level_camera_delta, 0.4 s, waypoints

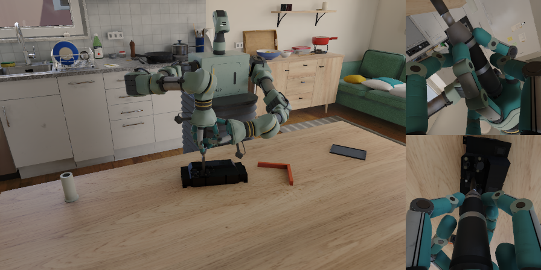R 1 471 948, 1 100 1, 26 -2 97, 23, tips 0 -22 146, 18 10 145, -15 8 144. L 3 436 957, -98 10 -16, 16 0 -99, 54, tips 0 35 146, 30 -18 146, -30 -17 147. Base. Camera 625, 0 41 91, 100 1 0

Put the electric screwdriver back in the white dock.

R500500501500500500485t500522489i476483484m521487485 L518499503500500500502t500501500i501499500m498499500 B500500500
